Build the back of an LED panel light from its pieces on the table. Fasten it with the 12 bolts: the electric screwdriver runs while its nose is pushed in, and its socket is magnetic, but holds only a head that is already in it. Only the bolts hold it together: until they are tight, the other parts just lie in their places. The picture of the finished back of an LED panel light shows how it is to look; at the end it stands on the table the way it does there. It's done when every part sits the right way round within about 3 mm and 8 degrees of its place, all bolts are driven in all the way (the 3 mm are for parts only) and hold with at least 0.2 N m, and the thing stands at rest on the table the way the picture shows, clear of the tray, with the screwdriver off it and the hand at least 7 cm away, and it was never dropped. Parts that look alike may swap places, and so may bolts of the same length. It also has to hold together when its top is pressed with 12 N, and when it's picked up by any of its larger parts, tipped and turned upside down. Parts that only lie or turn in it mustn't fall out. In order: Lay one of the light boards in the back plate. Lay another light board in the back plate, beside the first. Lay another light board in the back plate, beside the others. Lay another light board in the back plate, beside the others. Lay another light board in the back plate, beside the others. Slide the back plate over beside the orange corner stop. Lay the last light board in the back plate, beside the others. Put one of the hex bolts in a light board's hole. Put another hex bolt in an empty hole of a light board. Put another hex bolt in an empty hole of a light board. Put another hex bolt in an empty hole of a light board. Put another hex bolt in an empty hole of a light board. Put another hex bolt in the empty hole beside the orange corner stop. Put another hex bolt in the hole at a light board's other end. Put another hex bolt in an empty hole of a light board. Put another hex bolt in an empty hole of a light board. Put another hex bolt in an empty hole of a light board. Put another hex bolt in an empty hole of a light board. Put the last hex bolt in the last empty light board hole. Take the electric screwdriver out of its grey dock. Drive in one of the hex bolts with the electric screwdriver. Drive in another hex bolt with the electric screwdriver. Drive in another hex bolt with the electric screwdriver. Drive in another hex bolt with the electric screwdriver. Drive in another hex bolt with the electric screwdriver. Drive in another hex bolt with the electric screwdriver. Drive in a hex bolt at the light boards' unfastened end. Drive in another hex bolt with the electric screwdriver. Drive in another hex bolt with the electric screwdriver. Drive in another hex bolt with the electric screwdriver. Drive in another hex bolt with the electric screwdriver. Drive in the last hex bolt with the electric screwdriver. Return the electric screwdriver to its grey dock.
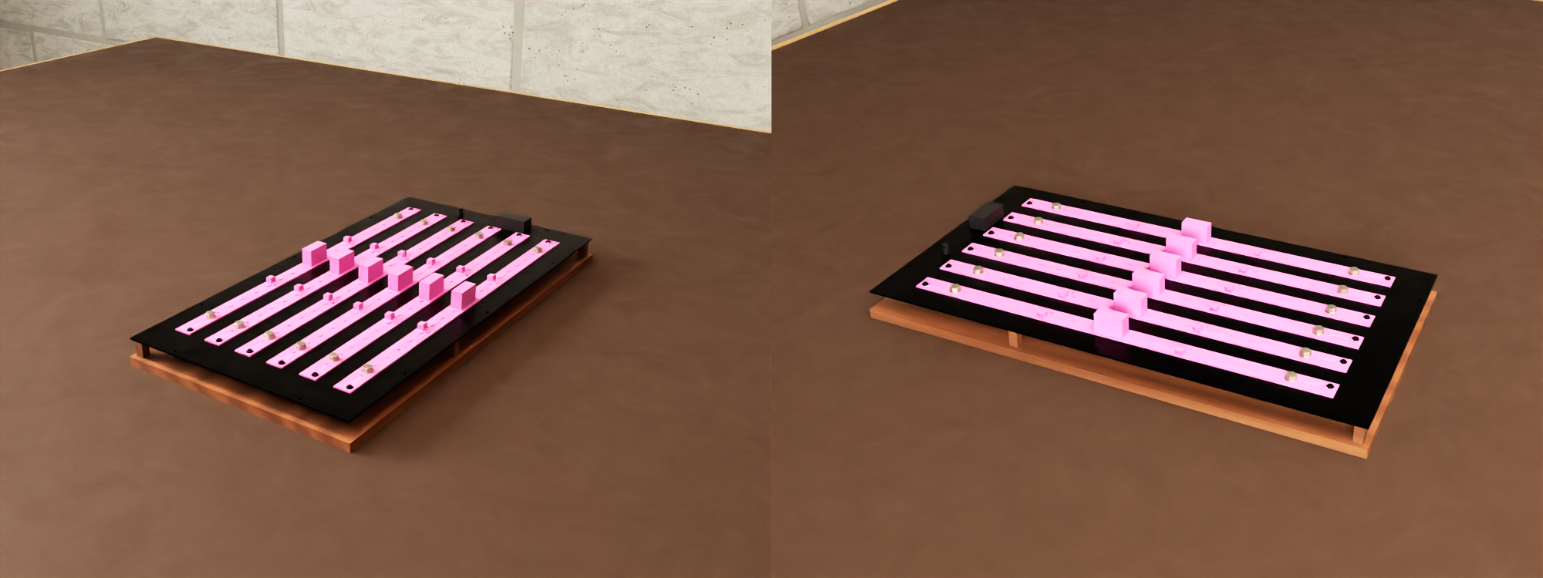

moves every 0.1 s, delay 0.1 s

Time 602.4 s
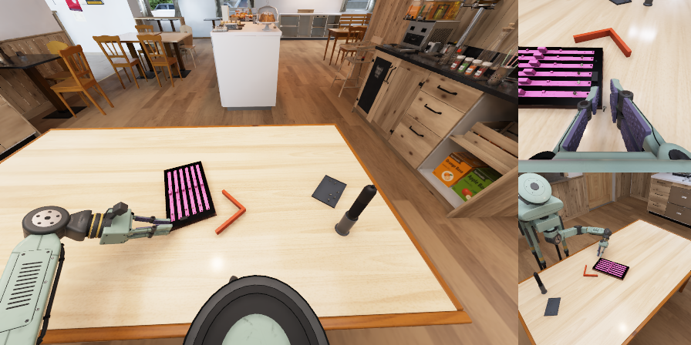C544 R426629319566569528539500408018e419600218 E498545

R509499498487500529500
R509501499487500529500
R507502500488500529500
R505503500488501528500
R504503501489500525500
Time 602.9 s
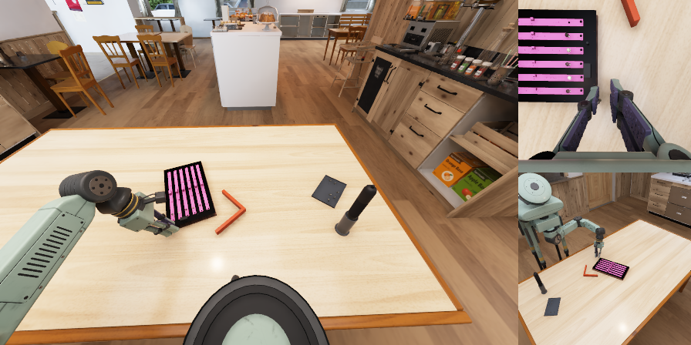C544 R430630318520598508539500408018e414575223 E498545

R502503501492500518500
R501502501495500512500
hold
hold
hold
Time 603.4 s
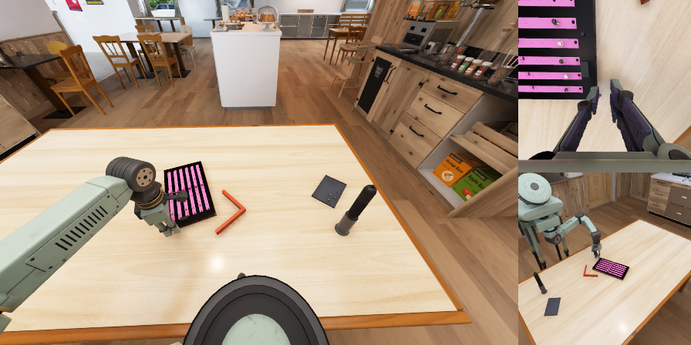C544 R431630318500600500540500408018e413567230 E498545

hold
hold
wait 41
R500500500500500500482
R501501500
R501503500
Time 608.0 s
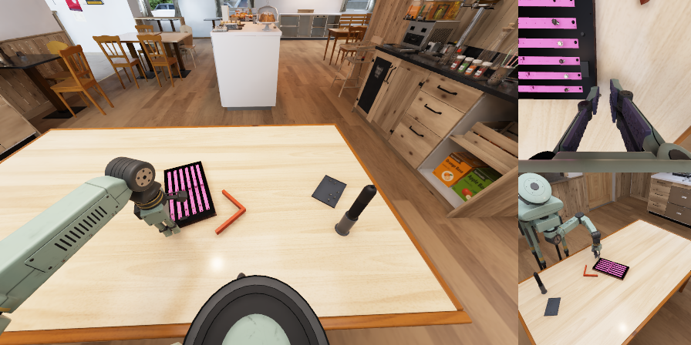C544 R431631318500600500539500408009e413567230 E498545

R501504500
R500504500
hold
hold
hold
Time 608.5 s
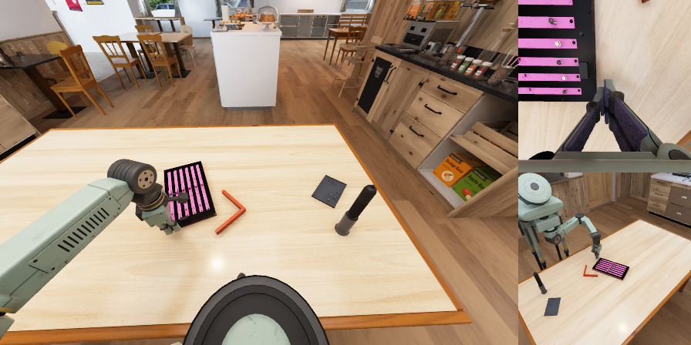C544 R431632318500600500539500408000e413568230 E498545

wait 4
R501502500
R501505500
R500509500
R500511500
R499511500
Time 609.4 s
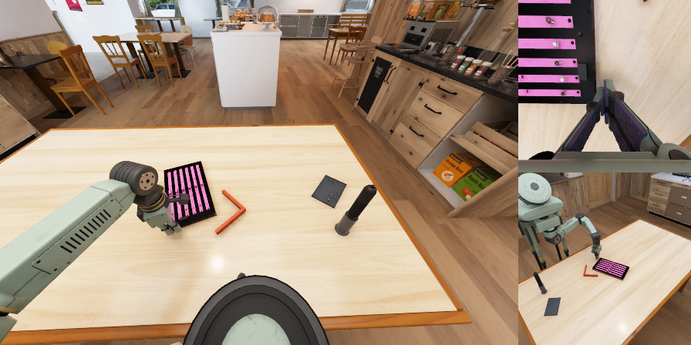C544 R431635318501600500539500408000e413569230 E498545

R498508499
R496505498
R494502497
R493501496
R493500497
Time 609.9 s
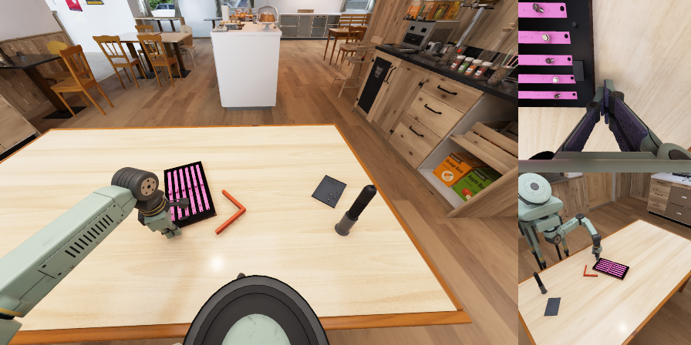C544 R429638317500600500539500408000e413570229 E498545

R493500497
R493500497
R493500497
R493500497
R493500497
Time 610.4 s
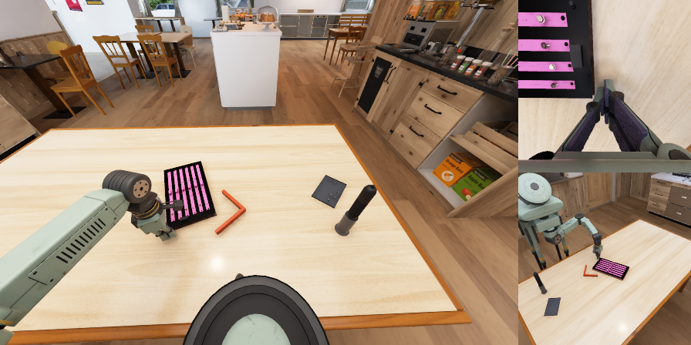C544 R425638316500600500539500408000e414571226 E498545

R493499497500500500524
R495494499
R498487501
R501486502
R501488501
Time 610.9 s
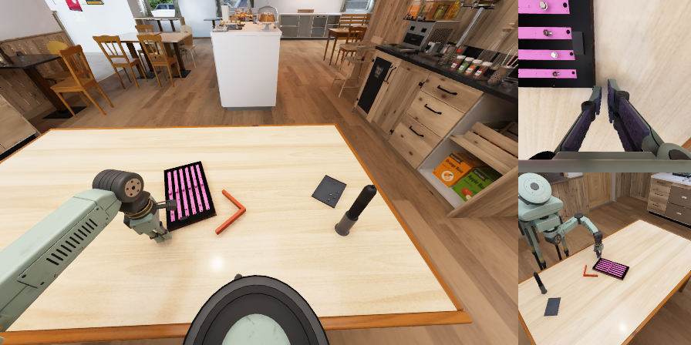C544 R423634315501600500539500408019e414568226 E498545

R501491500
hold
hold
hold
hold
hold
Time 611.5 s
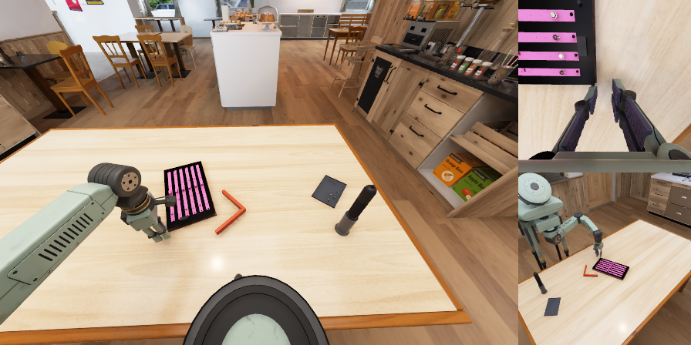C544 R423632315500600500539500408024e414567226 E498545

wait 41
R499500500
R495499500
R490498499
R482497498
R477496498
R475495498
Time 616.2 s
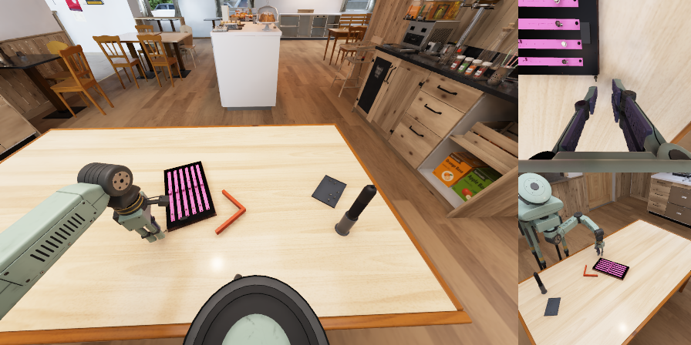C544 R416630315501600500539500408024e415567224 E498545

R478495499
R483496500
R489498501
R495499501
hold
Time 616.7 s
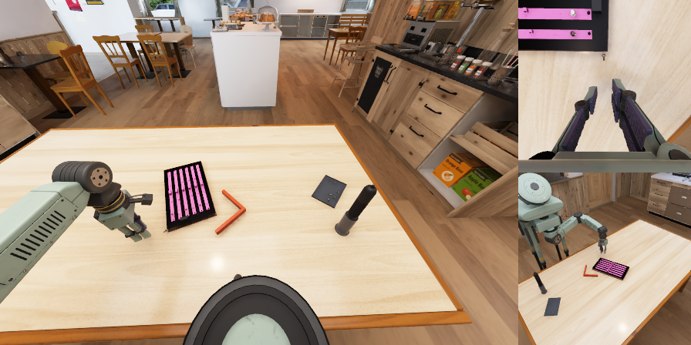C544 R409629315501600500539499408024e415567225 E498545

R500500500
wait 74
R502500501
R506501502
R512503503
R517504505
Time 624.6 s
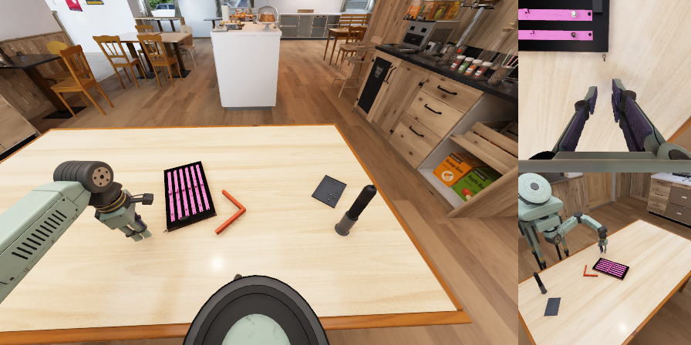C544 R410629315500600500540500408024e415567225 E498545

R521505507
R522505507
R518504505
R512502504
R506501502
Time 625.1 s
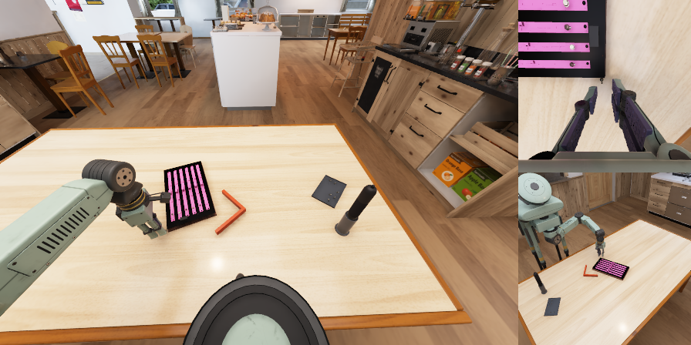C544 R420631318500600500539500408024e414567229 E498545

hold
hold
hold
hold
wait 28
R499502500
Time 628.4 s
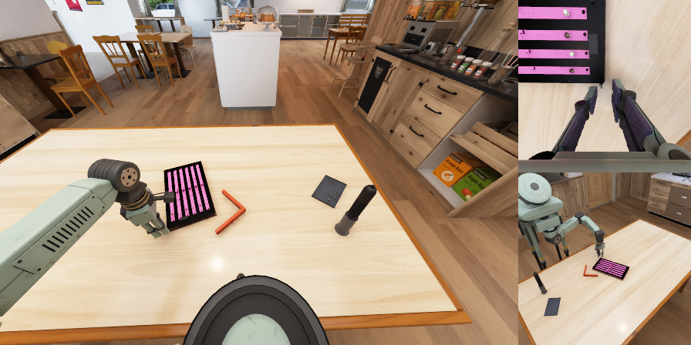C544 R421631319500600500539500408024e414567229 E498545

R499505501
R499508501
R499511500
R499511499
R500510498
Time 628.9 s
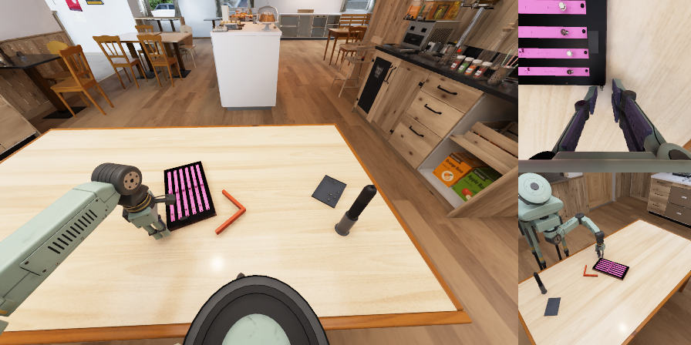C544 R421636319501600500539500408024e413569229 E498545

R501507497
R502503495
R503500494
R503500494
R503500494
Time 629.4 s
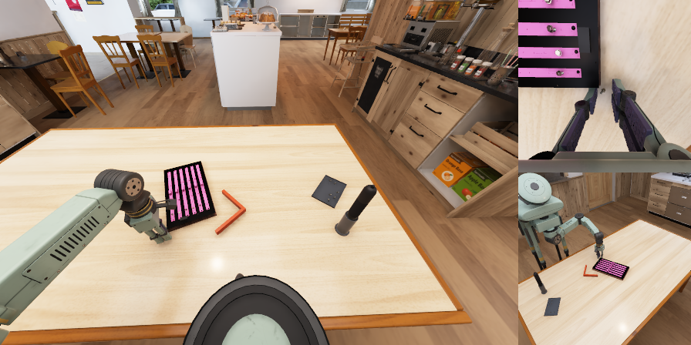C544 R422638316500600500539500408024e414570227 E498545

R503500493
R503500493
R503500493
R503499494
R502498494
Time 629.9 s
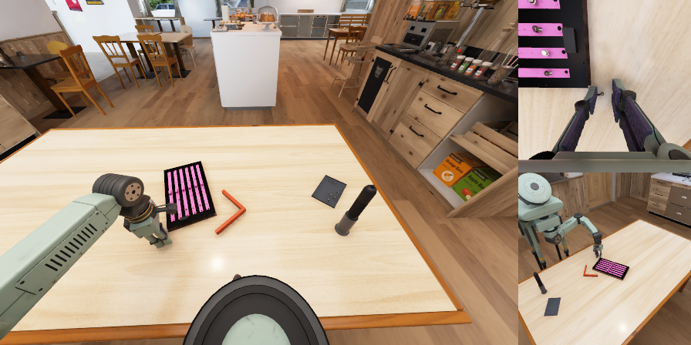C544 R423638313500600500539500408024e415570223 E498545

R501493497
R500487501
R499485503
R498488503
R498492503
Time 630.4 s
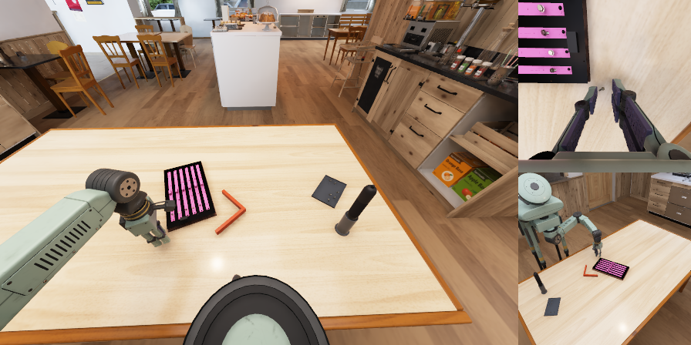C544 R423632313500600500539500408024e415567223 E498545

hold
hold
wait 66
R500500500500500500494
R500500500500496500500
R501500500500492500500
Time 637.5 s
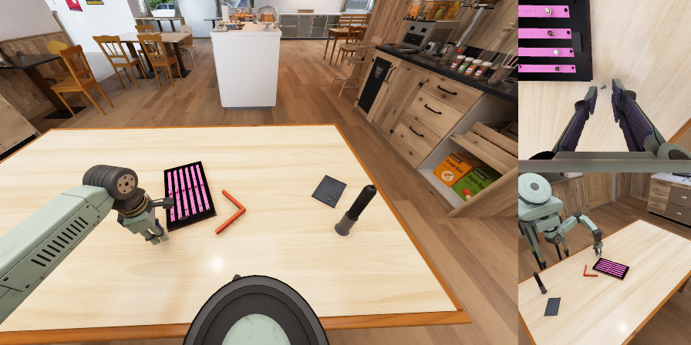C544 R423631313500600500540500408024e415566223 E498545

R501500500500485500504
R500499501500476500500
R499499501499471500500
R499499501499467500500
R500498502500467500500e500497501
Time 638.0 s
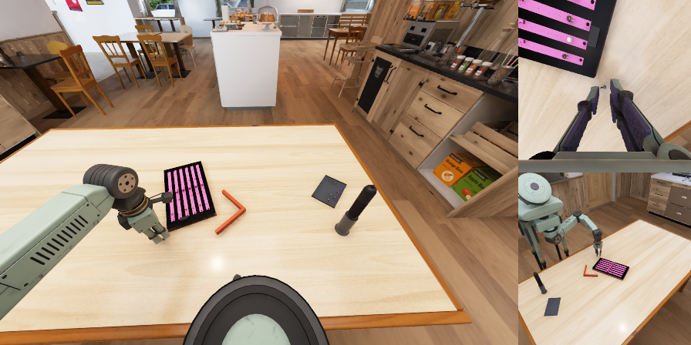C544 R423631313500600499573499431018e415563224 E498545

R499498502500467500500
R499499501500466500500
R499499501500465500500
R499498501500466500500
R498498501500467500500
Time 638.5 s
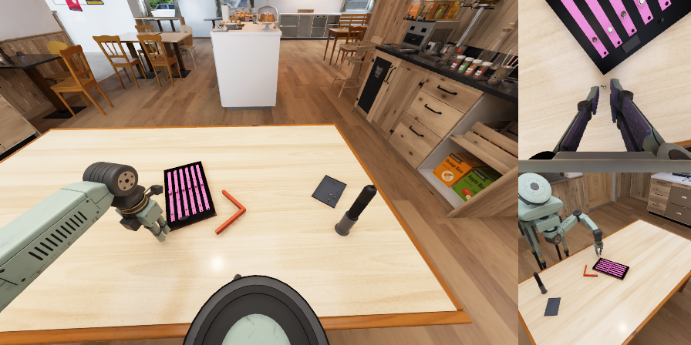C544 R423630314501600500599499488018e416561225 E498545

R498498500500466501500
R498499500500465501500
R499499500500466500500
R499498500500466500500
R500499500500466500500e501496499
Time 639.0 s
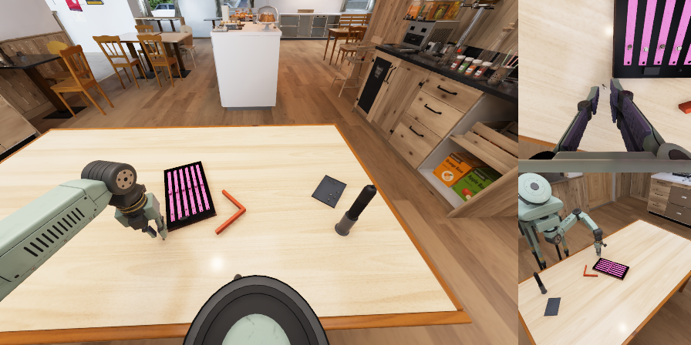C544 R422629314500600500587500549018e417556225 E498545

R500500499501467500500
R500502499500471500500
R500504498500478500500
R500506499500486500500
R500507499500493500500
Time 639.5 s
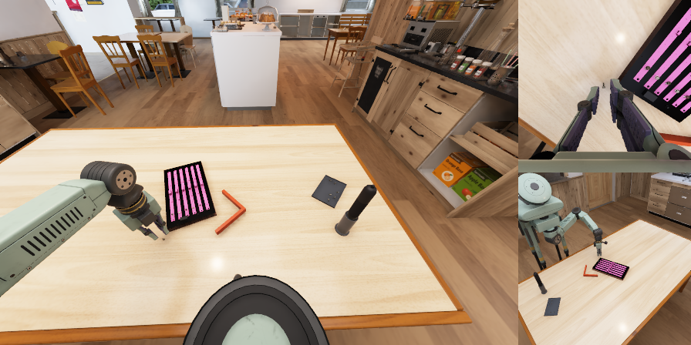C544 R422630314499600500552500586018e417554225 E498545

R500505500
hold
R500500500500500500500
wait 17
R500501500500501500492
R499503500500502500500
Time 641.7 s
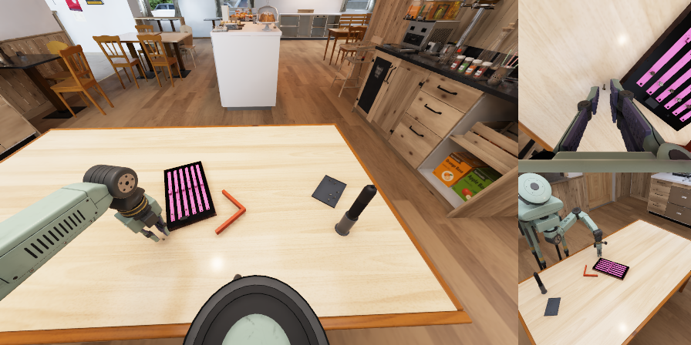C544 R422632314499600500549500587017e417555225 E498545

R498505500500503500500
R498503501500503500500
R499503501500503500500
R500504501
R500505501
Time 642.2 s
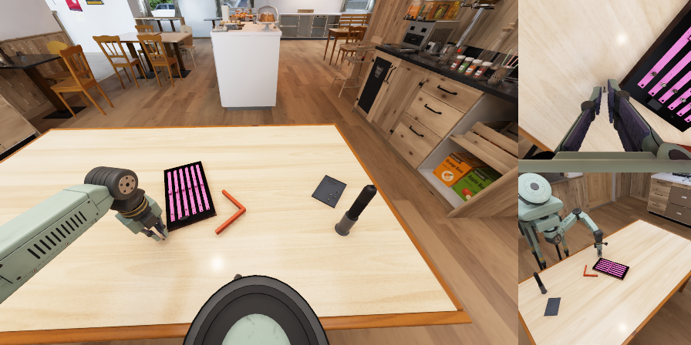C544 R421633314500600500553500585010e417556226 E498545

R499505500
R500506500
R500505500
R501504500
R500504500
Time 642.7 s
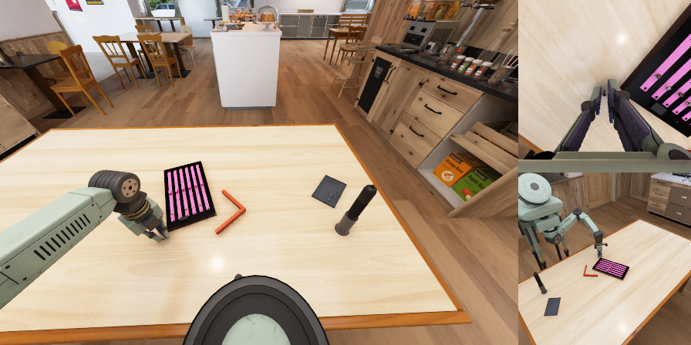C544 R421636314500600500553500585010e416557226 E498545

R500504499
R500504499
hold
R500501500
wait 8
R500500500
R500500500500500500497
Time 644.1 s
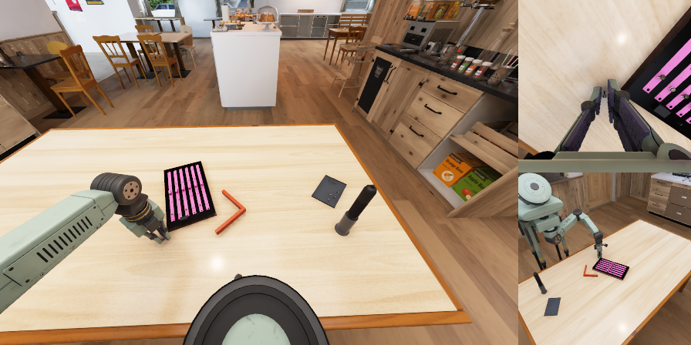C544 R421638314500600500553500585010e416558226 E498545

hold
hold
hold
R500500500500500500497
hold
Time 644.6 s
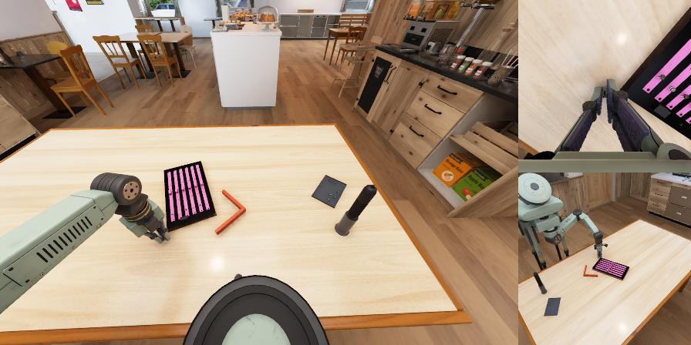C544 R421638314500600500553500585006e416558226 E498545

hold
hold
hold
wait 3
R500498500
R500496500
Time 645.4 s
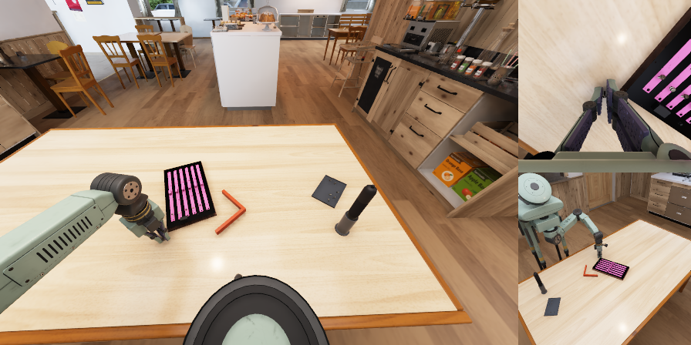C544 R421638314500600500553500585006e416558226 E498545

R500493500
R500490500
R500487500
R500487500500501500500
R500488501500506500500
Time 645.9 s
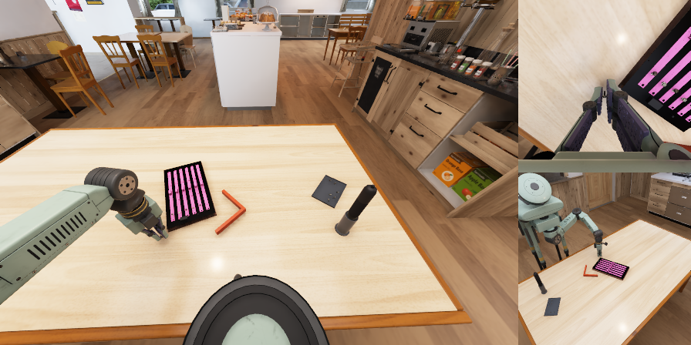C544 R421632314500600500554500584006e417555225 E498545

R500490502500513500500
R502493504500521500500
R503496506500528500500
R503497507500532500500
R503498506500534500500
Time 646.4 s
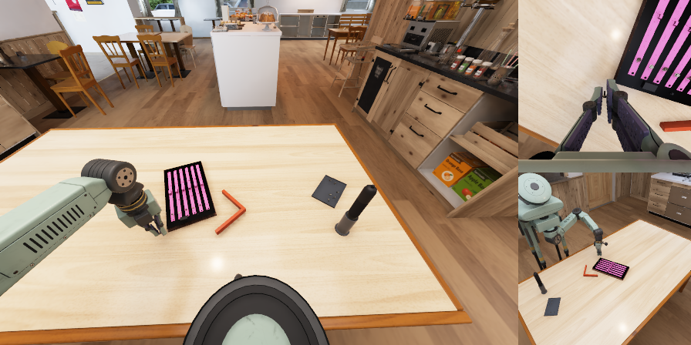C544 R422629316500600500580500561006e417556226 E498545

R503498506500535500500
R503498505500534500500
R504499505500534500500
R504499505500534500500
R503500504500535500500
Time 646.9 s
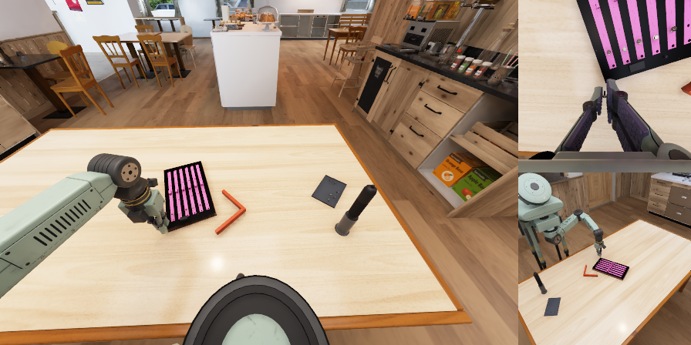C544 R424628319500600500600500495006e415559230 E498545

R503500504500535500500
R503501504500535500500
R503501504500534500500
R504502504500534500500
R504502503500534500500
